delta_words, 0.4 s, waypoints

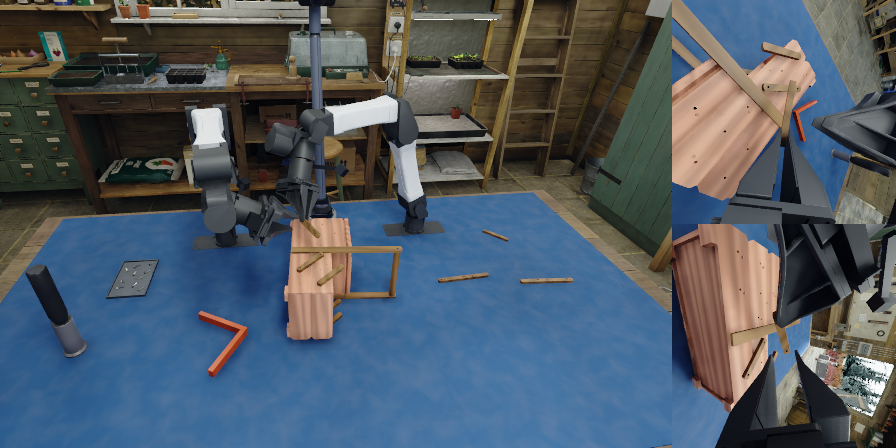R -90 502 765, 85 49 17, 44 -86 27, 28. L -62 520 811, -12 75 -65, -71 -52 -48, 7. Camera 744, 1 55 83, 100 -2 0

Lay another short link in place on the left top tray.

R right 39 down 21 away 5 tipaway 1 cw 1 tipleft 1 L away 1 cw 1 tipright 1 close 7
